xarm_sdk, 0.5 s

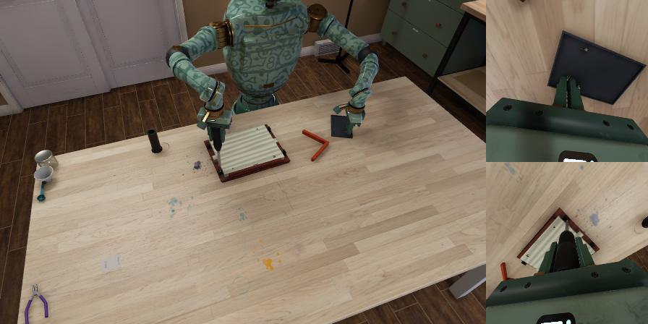R 612 -394 201, 0 0 -100, -50 -86 0, 33. L 578 227 17, 0 0 -100, -93 37 0, 4. Base. Camera 1466 -570 1030, -64 20 -74, 32 95 -1
right.set_servo_cartesian([612.2, -393.8, 201.1, -180.0, 0.2, -30.3])
right.set_gripper_position(254)
left.set_servo_cartesian([577.6, 227.0, 16.6, -179.9, -0.1, -111.9])
left.set_gripper_position(32)
base.move(0.0, 0.0, 0.0)

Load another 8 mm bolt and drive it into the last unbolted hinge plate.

right.set_servo_cartesian([613.0, -393.9, 208.3, -180.0, 0.2, -30.3])
right.set_gripper_position(0)
left.set_servo_cartesian([577.9, 226.4, 14.3, -179.9, -0.2, -111.9])
left.set_gripper_position(109)
base.move(-0.1, 0.0, 0.0)
